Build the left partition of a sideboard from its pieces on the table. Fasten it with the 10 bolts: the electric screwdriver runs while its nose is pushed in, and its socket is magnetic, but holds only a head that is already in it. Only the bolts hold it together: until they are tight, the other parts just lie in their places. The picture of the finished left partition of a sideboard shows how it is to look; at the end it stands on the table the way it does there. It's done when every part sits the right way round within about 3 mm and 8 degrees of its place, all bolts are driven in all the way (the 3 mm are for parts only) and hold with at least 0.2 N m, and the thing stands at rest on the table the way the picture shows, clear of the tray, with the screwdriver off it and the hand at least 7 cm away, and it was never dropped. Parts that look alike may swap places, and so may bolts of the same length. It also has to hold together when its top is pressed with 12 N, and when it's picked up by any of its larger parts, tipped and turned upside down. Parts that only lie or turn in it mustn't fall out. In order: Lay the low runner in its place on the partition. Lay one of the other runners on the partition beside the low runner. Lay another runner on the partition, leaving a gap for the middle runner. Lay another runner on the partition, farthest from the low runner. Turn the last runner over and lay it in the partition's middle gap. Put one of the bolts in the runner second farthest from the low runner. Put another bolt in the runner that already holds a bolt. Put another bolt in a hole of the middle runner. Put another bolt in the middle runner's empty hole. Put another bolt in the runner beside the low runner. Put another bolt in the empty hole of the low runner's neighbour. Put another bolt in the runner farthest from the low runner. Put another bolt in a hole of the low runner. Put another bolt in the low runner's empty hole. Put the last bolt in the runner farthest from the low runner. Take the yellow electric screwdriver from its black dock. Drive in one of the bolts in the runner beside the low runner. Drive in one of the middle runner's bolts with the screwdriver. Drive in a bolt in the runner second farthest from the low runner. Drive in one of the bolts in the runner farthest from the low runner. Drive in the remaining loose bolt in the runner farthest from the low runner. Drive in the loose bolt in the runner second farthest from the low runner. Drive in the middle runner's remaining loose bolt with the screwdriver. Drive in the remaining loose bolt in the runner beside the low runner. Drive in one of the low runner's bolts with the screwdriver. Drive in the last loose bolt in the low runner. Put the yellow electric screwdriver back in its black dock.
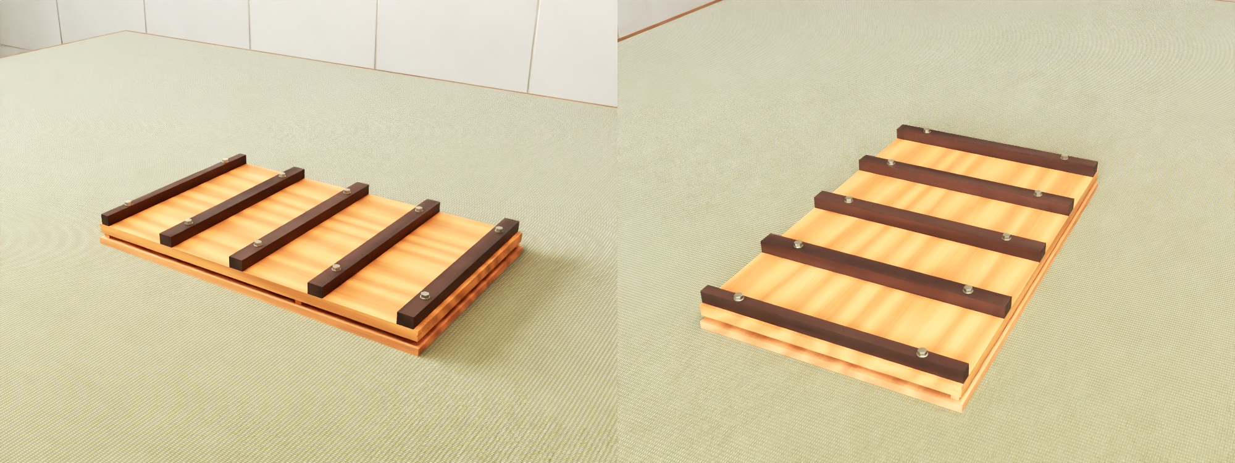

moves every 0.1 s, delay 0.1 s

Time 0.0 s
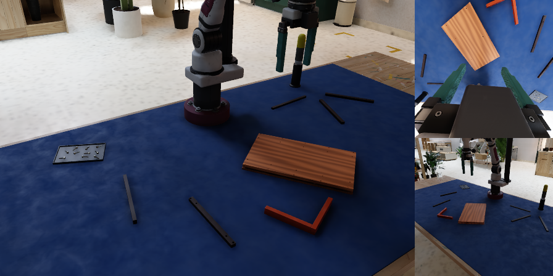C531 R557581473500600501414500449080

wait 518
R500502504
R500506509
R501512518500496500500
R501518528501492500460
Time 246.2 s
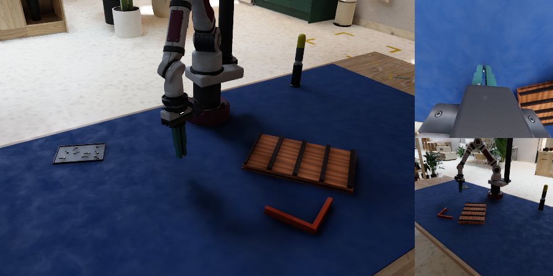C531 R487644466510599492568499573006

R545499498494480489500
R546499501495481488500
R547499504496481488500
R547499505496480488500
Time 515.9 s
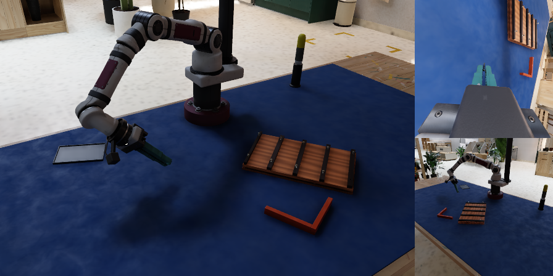C531 R478646459570569517570438464006

R550499489483481492500
R550498489482481492500
R551497490482481492500
R550498491482481492500
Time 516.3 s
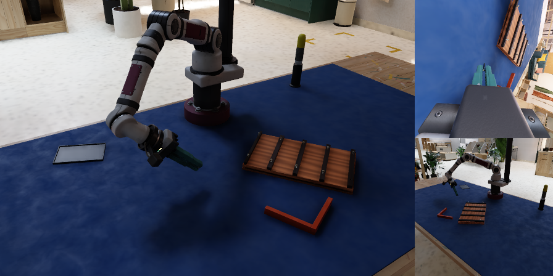C531 R500645455572566522567426502006

R549498491482481492500
R550498491481482491500
R551499491480482491500
R551498492480482492500
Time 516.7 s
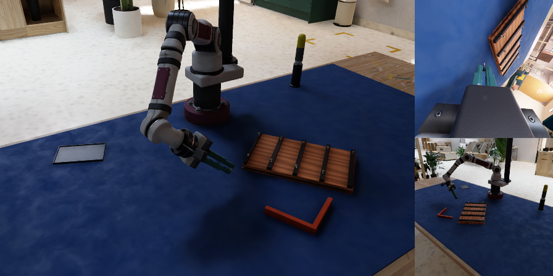C531 R521644451573564525552425540006

R551498493481482492500
R552498494481483492500
R552499496481483491500
R552499498481483491500
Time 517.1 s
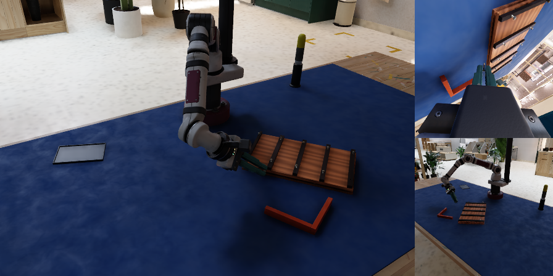C531 R544644448573563527529436571006

R552499499481484491500
R552499500481484491500
R551499502482484491500
R551499503483485491500
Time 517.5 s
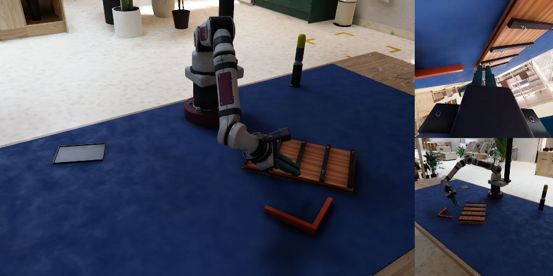C531 R566643448573562528501457590006

R552500503483486491500
R552500503483486491500
R550500503483487491500
R541505503486490493500
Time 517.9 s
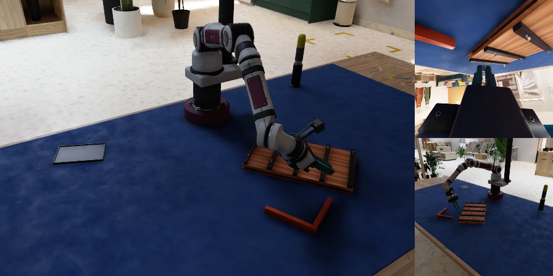C531 R588643449574560530476482595006

R529509503491493495500
R516509501495497496500
R507508500498499498500
R502506500
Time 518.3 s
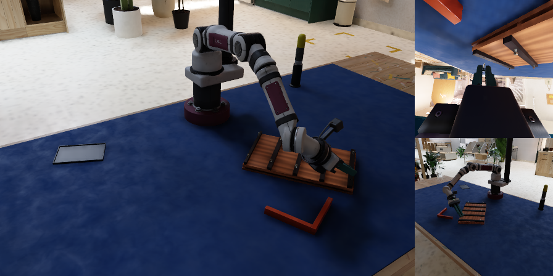C531 R601646451576558530464498593006

R500502500
hold
hold
hold
